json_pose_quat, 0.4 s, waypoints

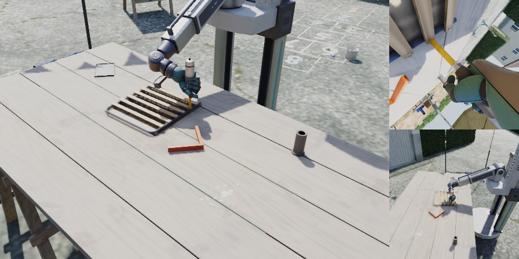R 592 303 121, 42 90 -12, -88 37 -30, 0, tips 37 65 101, 19 31 73, 6 29 74, -8 26 69, -21 27 69. Base. Camera 1573 1208 853, -61 -56 -56, -68 73 1
{"arm": {"position": [0.592, 0.303, 0.121], "rotation": [0.607, -0.495, 0.563, 0.263], "gripper": 0.000, "thumb": [0.037, 0.065, 0.101], "index": [0.019, 0.031, 0.073], "middle": [0.006, 0.029, 0.074], "ring": [-0.008, 0.026, 0.069], "little": [-0.021, 0.027, 0.069]}, "base": [0.000, 0.000, 0.000]}

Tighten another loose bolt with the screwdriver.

{"arm": {"position": [0.591, 0.304, 0.118], "thumb": [0.035, 0.068, 0.100], "index": [0.019, 0.030, 0.063], "middle": [0.006, 0.030, 0.072], "ring": [-0.008, 0.029, 0.053], "little": [-0.018, 0.028, 0.051]}}
